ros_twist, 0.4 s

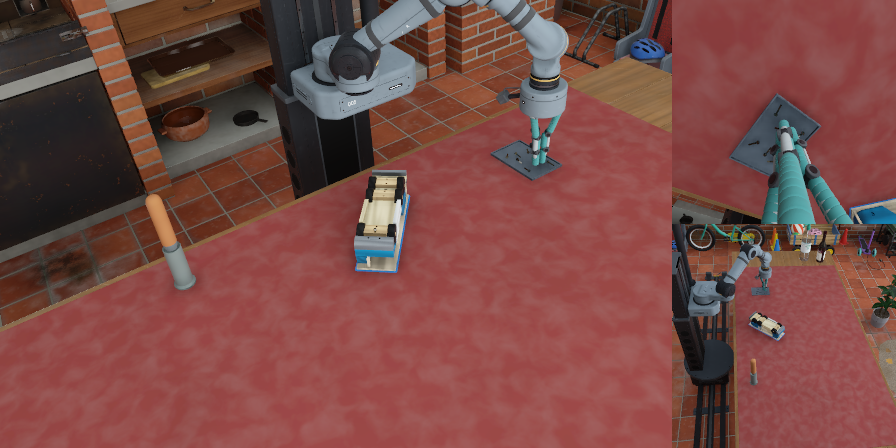R 499 287 24, 0 1 -100, 99 -14 0, 4. Base. Camera 1436 -639 906, -72 29 -63, 46 88 -13

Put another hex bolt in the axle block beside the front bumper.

twist: {linear: {x: -0.043, y: 0.039, z: -0.013}, angular: {x: 0.00, y: 0.01, z: -0.76}}
gripper: {position: 0.000}
cmd_vel: {linear: {x: 0.000, y: 0.000}, angular: {z: 0.000}}
